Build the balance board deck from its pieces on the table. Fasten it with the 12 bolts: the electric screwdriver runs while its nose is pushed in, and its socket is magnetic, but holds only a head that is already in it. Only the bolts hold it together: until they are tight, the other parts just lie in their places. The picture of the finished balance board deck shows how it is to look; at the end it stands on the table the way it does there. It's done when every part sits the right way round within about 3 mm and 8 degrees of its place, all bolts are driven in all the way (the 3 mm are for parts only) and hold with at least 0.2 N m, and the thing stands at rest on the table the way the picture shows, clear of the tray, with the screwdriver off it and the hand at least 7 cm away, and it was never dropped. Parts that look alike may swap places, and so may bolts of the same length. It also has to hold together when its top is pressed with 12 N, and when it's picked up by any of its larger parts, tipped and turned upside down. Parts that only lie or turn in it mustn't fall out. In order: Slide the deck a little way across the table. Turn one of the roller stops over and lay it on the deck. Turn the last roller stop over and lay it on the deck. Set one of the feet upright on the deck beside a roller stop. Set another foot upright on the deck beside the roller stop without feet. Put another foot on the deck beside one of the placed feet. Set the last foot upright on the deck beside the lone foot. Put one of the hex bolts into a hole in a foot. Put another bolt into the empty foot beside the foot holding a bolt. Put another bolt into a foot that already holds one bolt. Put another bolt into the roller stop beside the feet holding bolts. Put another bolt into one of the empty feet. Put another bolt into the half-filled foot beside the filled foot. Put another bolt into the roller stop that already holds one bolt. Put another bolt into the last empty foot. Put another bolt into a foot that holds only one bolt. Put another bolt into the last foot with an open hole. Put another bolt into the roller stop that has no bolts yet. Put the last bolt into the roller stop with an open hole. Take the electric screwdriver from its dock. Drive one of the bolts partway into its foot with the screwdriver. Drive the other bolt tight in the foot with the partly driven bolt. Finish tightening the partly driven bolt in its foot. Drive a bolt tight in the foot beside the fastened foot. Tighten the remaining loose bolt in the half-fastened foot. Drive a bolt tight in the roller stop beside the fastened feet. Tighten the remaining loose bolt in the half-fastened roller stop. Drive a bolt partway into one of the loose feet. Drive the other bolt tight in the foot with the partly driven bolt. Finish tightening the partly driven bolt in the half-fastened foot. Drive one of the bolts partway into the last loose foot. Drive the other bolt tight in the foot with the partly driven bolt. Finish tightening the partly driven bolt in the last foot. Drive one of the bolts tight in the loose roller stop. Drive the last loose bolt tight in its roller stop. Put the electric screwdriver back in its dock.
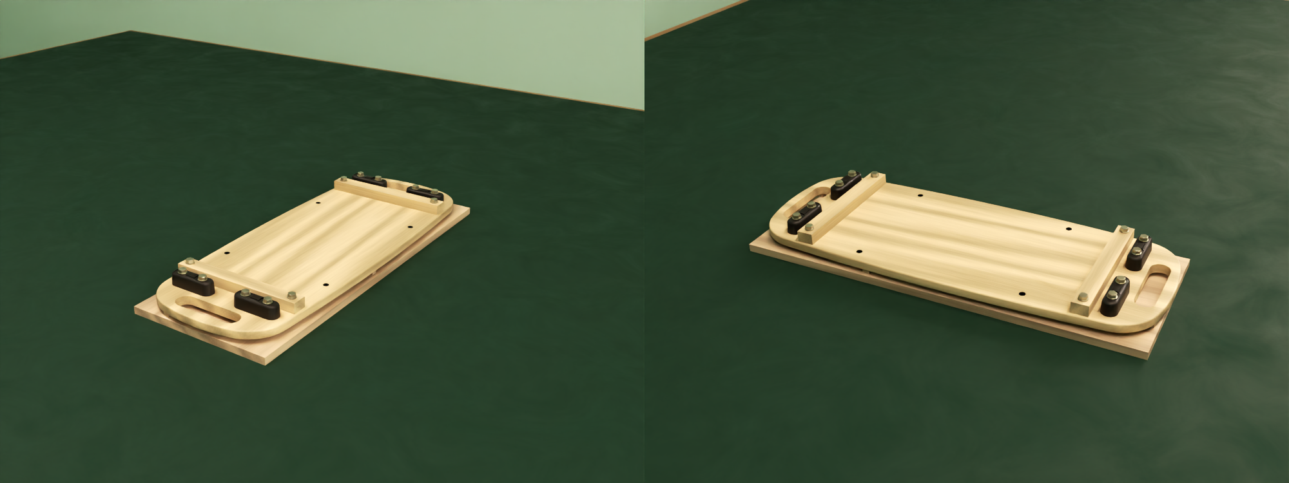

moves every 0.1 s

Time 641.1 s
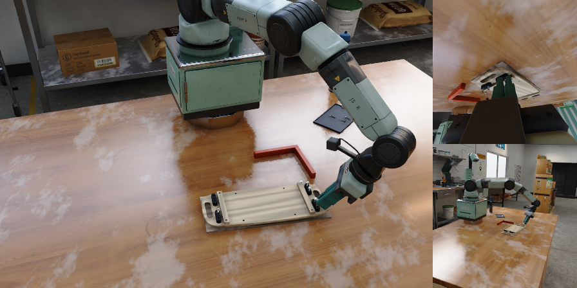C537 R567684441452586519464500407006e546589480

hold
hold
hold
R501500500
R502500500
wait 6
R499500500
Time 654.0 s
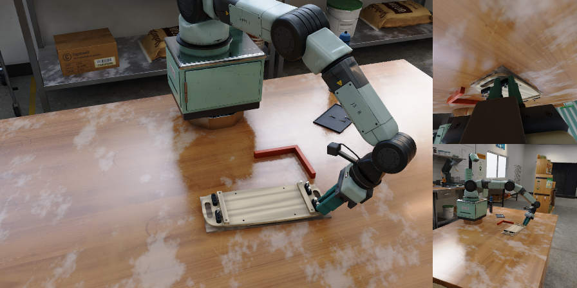C537 R567687441452586519464500407017e549592481

R502489506500500497500
R504485513500499495495
R507480521499499492500
R509479531498499488500
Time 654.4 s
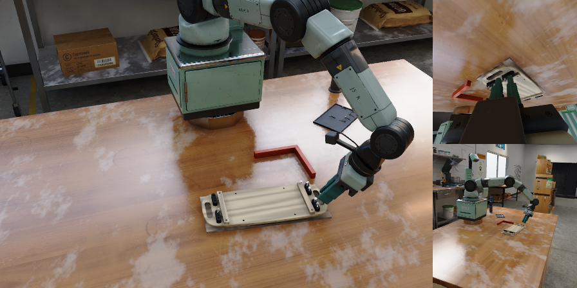C537 R568682445456588518465502406013e548580482

R511479539498499485500
R514480546498500482500
R515483548498502481500
R514486549498504481500
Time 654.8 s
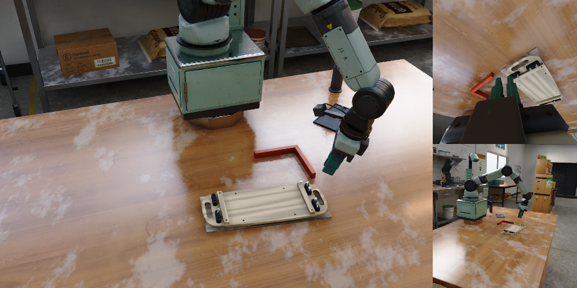C537 R573674461477596514466506406012e541556488

R512491548498506482500
R511493548497508482500
R512494550496510483500
R513495550495511484500
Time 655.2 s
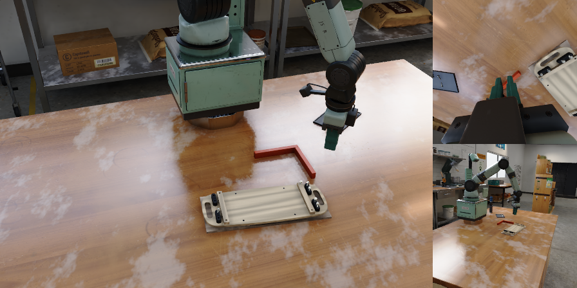C537 R579670481503599510460511409012e536542496

R514497550494511485500
R514499549492511486500
R514502549491511487500
R514504550489510487500
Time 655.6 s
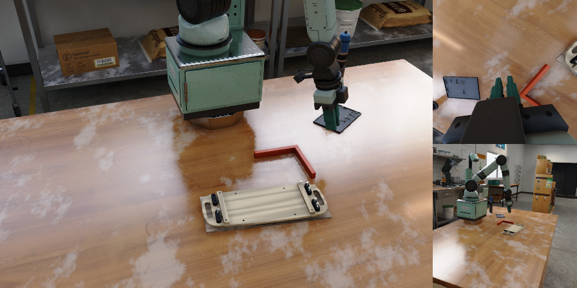C537 R585669504526596496447511416012e546535513

R514505547488509487500
R515507547487508487500
R514509543487507488500
R514511543486505488500
